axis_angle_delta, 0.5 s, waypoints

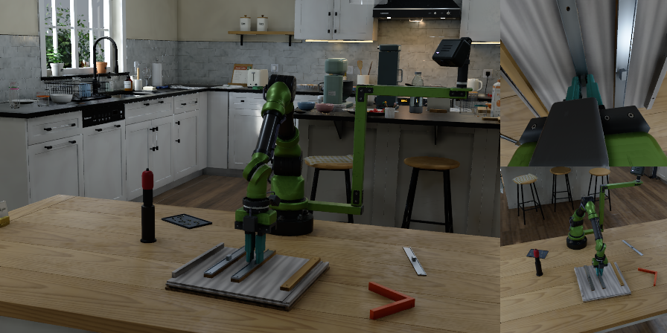R 440 36 806, 0 -1 -100, -8 -100 1, 15. Camera 1947 514 1327, -93 -31 -18, -31 95 2

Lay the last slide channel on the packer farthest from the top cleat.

position: 0.0 0.0 1.2; gripper: 4.0
